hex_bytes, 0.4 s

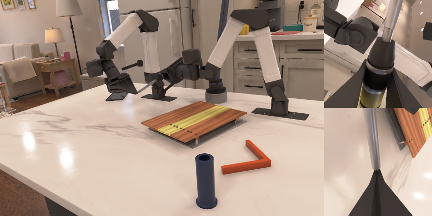R -145 308 1150, 45 67 -59, 20 -72 -67, 2. L -21 260 1218, -48 4 88, -34 -93 -14, 31. Camera 411, -3 32 95, 100 10 0

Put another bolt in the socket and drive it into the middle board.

7FE7F27F88C57E594CFFF8037F68088677FE809A5A
